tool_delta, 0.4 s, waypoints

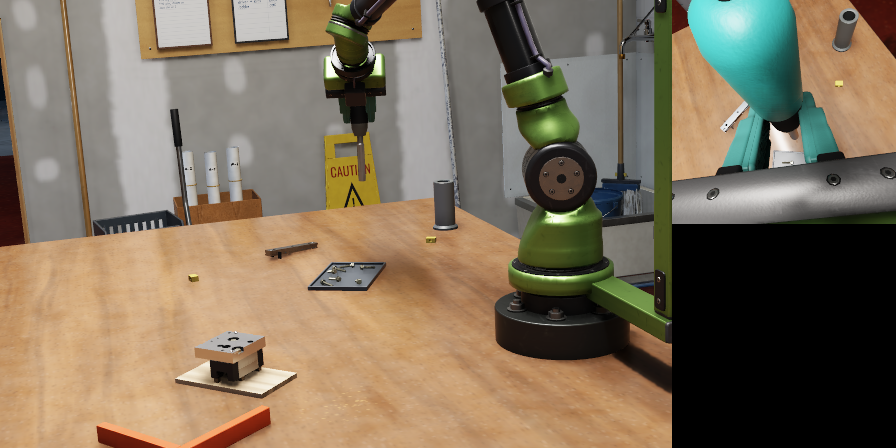R 25 195 1722, 4 67 74, 100 1 -6, 29. Camera 455, -1 22 98, 100 7 0

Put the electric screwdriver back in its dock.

R585574609483503515471
